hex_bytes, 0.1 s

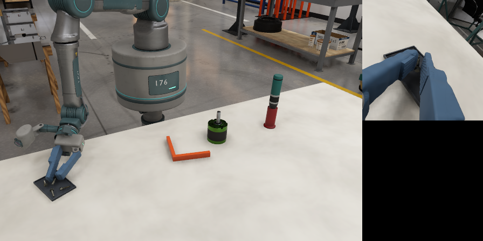R -383 603 699, -5 36 -93, -100 -8 2, 10. Base. Camera 635, 0 50 87, 100 -1 0

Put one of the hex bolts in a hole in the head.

8078017FF800800800EAC800800800
